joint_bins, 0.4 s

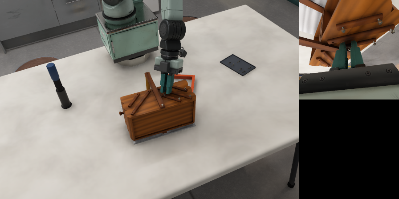R joints -36 43 -34 113 8 13 56, 509 -25 178, 32 -30 -90, 77 64 7, 13. Camera 1240 -337 920, -67 22 -70, 39 92 -8

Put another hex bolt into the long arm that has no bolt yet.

113 107 133 126 121 150 118 144
